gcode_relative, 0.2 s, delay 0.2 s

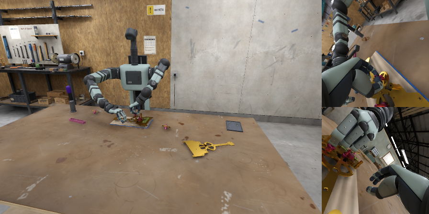R 642 35 43, 29 48 -83, 46 69 56, 14, tips 13 26 104, 20 53 105, 5 53 105, -9 34 55. L 532 89 46, 0 0 -100, 19 98 0, 0, tips 15 -30 90, 16 -45 92, 6 -37 55, -9 -35 48. Base. Camera 1681 362 526, -94 -7 -34, -7 100 0

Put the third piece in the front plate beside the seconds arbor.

T1 G91 G1 X0.0 Y0.0 Z0.0 A0.0 B0.0 C0.0 S13.7
T2 G91 G1 X4.4 Y7.6 Z-0.5 A0.3 B-0.3 C1.5 S0.0
